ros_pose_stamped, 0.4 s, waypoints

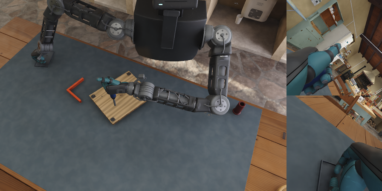R -42 -853 2, -1 -3 -100, -29 -96 3, 3, tips 18 34 106, 18 61 107, 6 43 74, -10 40 66. L 272 -290 343, -66 -75 5, -75 66 -4, 0, tips 65 -96 79, 22 -33 67, 5 -34 70, -11 -31 67. Base. Camera 896 -21 1172, -54 -6 -84, -12 99 0
right_pose: {position: {x: -0.0421, y: -0.8528, z: 0.0024}, orientation: {x: 0.989, y: -0.145, z: -0.002, w: 0.017}}
right_gripper: {position: 0.0028}
right_thumb: {thumb_x: 0.0179, thumb_y: 0.0342, thumb_z: 0.1061}
right_index: {index_x: 0.0183, index_y: 0.0605, index_z: 0.1075}
right_middle: {middle_x: 0.0065, middle_y: 0.0433, middle_z: 0.0742}
right_ring: {ring_x: -0.0102, ring_y: 0.0401, ring_z: 0.0659}
left_pose: {position: {x: 0.2721, y: -0.2899, z: 0.3429}, orientation: {x: 0.273, y: -0.634, z: 0.312, w: 0.653}}
left_gripper: {position: 0.0000}
left_thumb: {thumb_x: 0.0646, thumb_y: -0.0960, thumb_z: 0.0794}
left_index: {index_x: 0.0221, index_y: -0.0327, index_z: 0.0667}
left_middle: {middle_x: 0.0048, middle_y: -0.0339, middle_z: 0.0701}
left_ring: {ring_x: -0.0110, ring_y: -0.0309, ring_z: 0.0673}
base: {forward: 0.0000, left: 0.0000, turn_left: 0.000}

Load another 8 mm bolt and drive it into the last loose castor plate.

right_pose: {position: {x: -0.0423, y: -0.8536, z: 0.0002}, orientation: {x: 0.989, y: -0.145, z: -0.001, w: 0.017}}
right_thumb: {thumb_x: 0.0179, thumb_y: 0.0343, thumb_z: 0.1061}
right_index: {index_x: 0.0183, index_y: 0.0604, index_z: 0.1074}
right_middle: {middle_x: 0.0057, middle_y: 0.0435, middle_z: 0.0744}
right_ring: {ring_x: -0.0102, ring_y: 0.0401, ring_z: 0.0655}
left_pose: {position: {x: 0.2724, y: -0.2900, z: 0.3434}, orientation: {x: 0.273, y: -0.636, z: 0.311, w: 0.651}}
left_thumb: {thumb_x: 0.0645, thumb_y: -0.0961, thumb_z: 0.0793}
left_index: {index_x: 0.0221, index_y: -0.0349, index_z: 0.0622}
left_middle: {middle_x: 0.0049, middle_y: -0.0376, middle_z: 0.0652}
left_ring: {ring_x: -0.0112, ring_y: -0.0329, ring_z: 0.0634}
base: {forward: -0.0002, left: 0.0001, turn_left: 0.000}
